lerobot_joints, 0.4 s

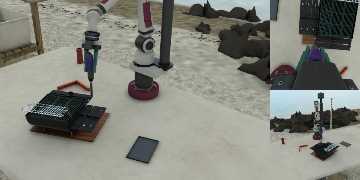R joints 18 -1 122 -2 56 -67, 325 -64 236, 24 10 -97, 43 -90 1, 29. Camera 1178 902 839, -68 -55 -49, -64 77 1
{"j1.pos": 18.3, "j2.pos": -0.9, "j3.pos": 122.2, "j4.pos": -1.6, "j5.pos": 55.9, "j6.pos": -66.6, "grip.pos": 37}

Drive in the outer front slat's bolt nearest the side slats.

{"j1.pos": 18.3, "j2.pos": -1.2, "j3.pos": 121.6, "j4.pos": -2.2, "j5.pos": 57.0, "j6.pos": -66.6, "grip.pos": 0}
